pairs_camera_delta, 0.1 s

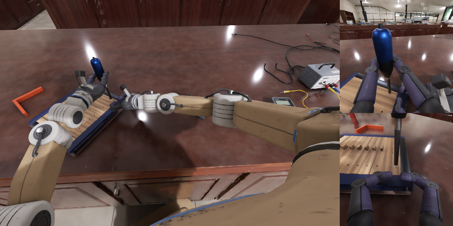R -252 -58 704, -80 -8 60, 49 -67 56, 14, tips 0 -16 130, 0 15 130. L -255 -154 604, 19 -69 70, 98 11 -15, 23, tips 0 -5 151, 0 -44 156. Base. Head -28 50. Camera 544, 0 -64 -77

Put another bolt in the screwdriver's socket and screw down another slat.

R: position x=+0 y=+0 z=+0 grip=+1 thumb thumb_x=+0 thumb_y=+0 thumb_z=+0 index index_x=+0 index_y=+0 index_z=+0 | L: position x=+0 y=-1 z=-1 rotation rx=+0.2 ry=-0.1 rz=+0.0 grip=-15 thumb thumb_x=+4 thumb_y=-55 thumb_z=-48 index index_x=-4 index_y=+71 index_z=-18
